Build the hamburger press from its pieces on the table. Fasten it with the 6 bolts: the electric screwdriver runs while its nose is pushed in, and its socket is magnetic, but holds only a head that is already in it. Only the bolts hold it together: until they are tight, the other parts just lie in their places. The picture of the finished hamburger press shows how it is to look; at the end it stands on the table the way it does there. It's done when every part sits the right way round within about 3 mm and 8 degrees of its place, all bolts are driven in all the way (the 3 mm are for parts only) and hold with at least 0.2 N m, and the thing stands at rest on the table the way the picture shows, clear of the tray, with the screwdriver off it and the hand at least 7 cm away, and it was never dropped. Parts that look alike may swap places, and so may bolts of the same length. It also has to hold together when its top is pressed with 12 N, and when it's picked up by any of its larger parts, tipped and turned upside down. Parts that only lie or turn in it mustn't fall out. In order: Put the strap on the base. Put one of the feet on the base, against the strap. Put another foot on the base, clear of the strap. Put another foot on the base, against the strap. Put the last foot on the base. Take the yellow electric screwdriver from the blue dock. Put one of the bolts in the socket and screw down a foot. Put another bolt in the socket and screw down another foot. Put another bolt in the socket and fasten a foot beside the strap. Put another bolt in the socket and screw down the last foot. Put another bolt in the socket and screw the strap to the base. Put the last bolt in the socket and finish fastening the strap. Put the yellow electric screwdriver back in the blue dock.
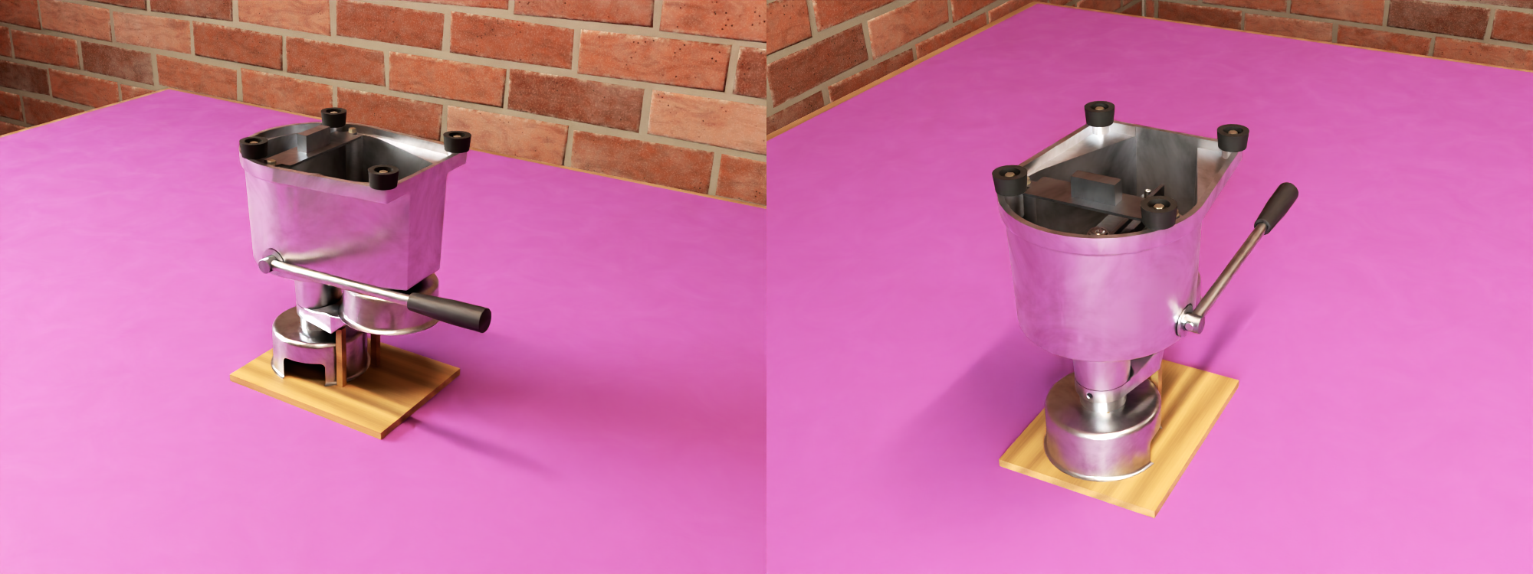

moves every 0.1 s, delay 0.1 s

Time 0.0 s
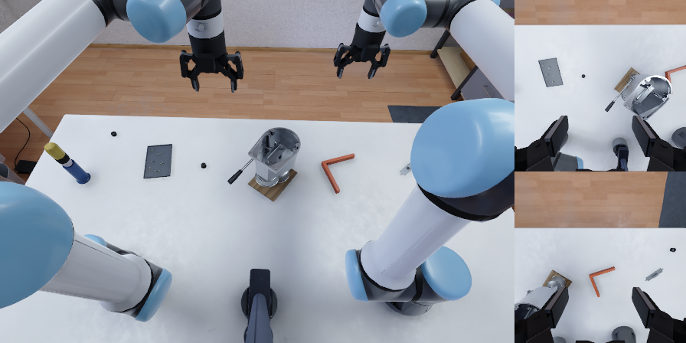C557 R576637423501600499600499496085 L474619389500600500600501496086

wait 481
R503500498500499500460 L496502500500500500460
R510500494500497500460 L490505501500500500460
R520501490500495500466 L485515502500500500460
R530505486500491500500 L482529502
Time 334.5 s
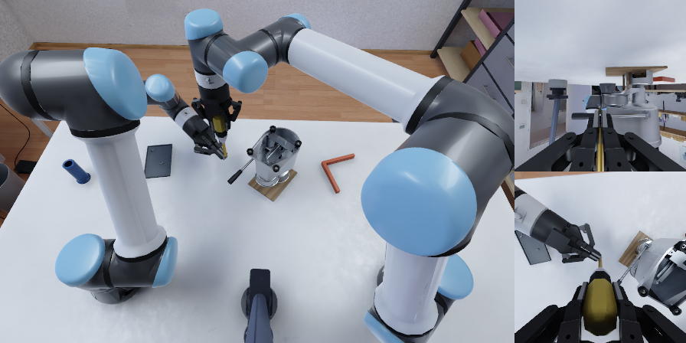C557 R475648384500600498600500490034 L472688386570530436568500574002

R499499501500486499500
R498499500501484499500
R498499499501485499500
R500499499501490500500 L500500500
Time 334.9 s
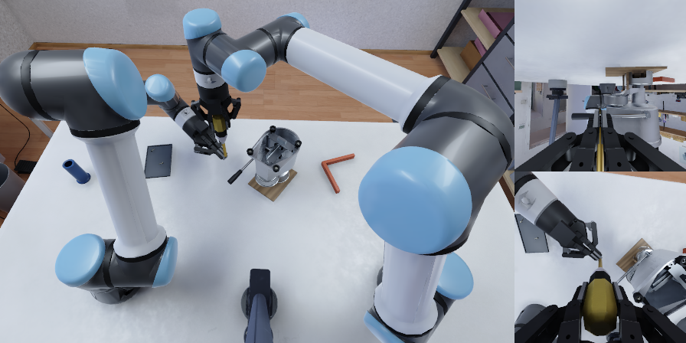C557 R474648384501600498600499509034 L472688386570530436568500574002

R501499500500501500500
R501499500500512500500
R501499500500518500500
R501499500500519500500
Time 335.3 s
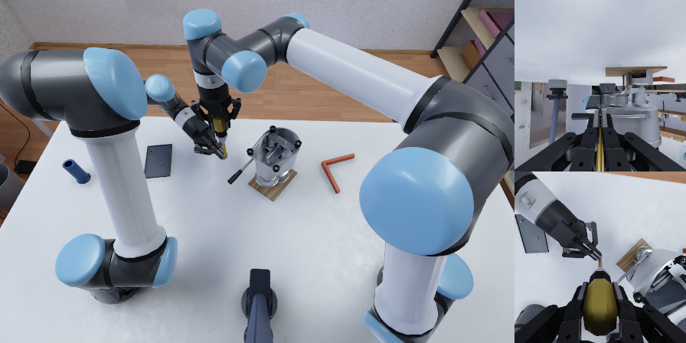C557 R474648384501600498600499503034 L472688386570530436568500574002

R500499500500516500500
R500499500500513500500
R500499500500508500500
hold
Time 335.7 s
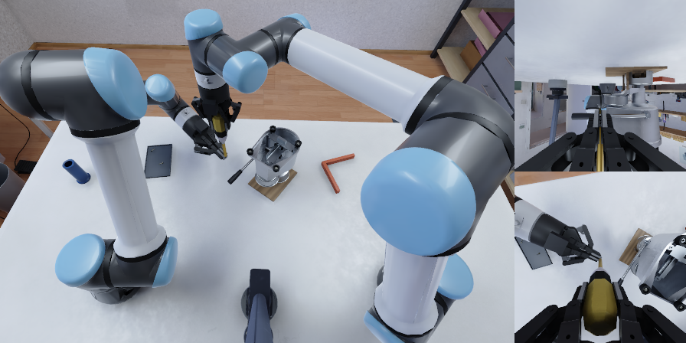C557 R474648384500600498598500480034 L472688386570530436568500574002

hold
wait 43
L500501500500500500507
hold
L500500500
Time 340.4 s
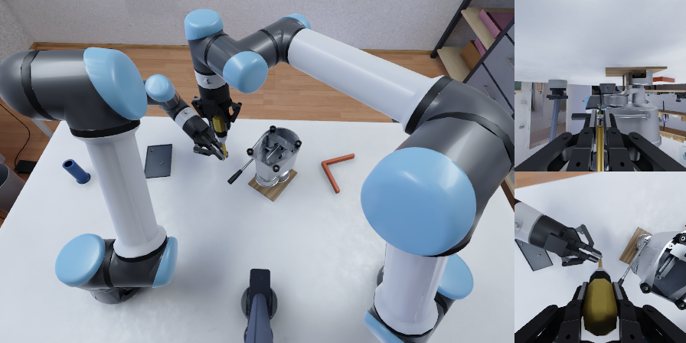C557 R474648384500600498598500480034 L472688386570530436568500574014

hold
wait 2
R500498500 L499500501
R501492500 L494500505
R502484500 L487500510500500501496
